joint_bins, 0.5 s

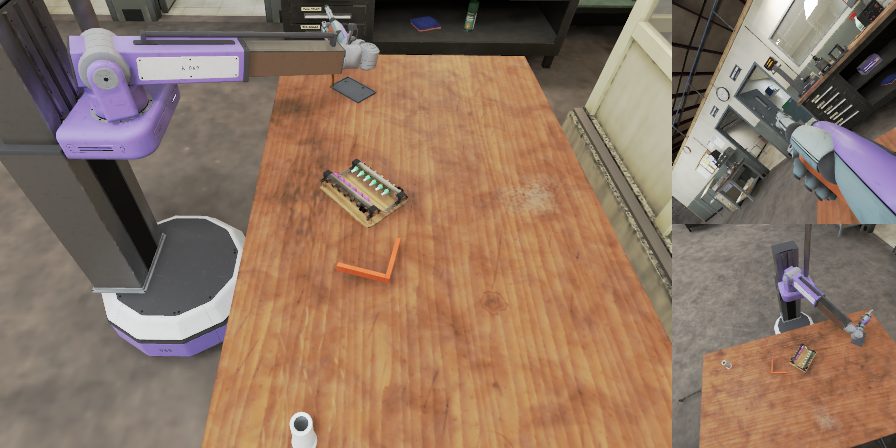R joints -24 79 276 89 -109 -13, 551 450 974, -98 18 1, 18 98 6, 0, tips 65 95 80, 22 31 66, 5 29 67, -11 29 68, -28 37 72. Torso joints 598. Base. Camera 653 -1021 1655, -1 66 -75, 100 2 0

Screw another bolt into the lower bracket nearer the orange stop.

129 131 127 131 136 138 0 128 128 128 128 128 128 128 128 128 128 128 128 128 128 128 128 128 128 128
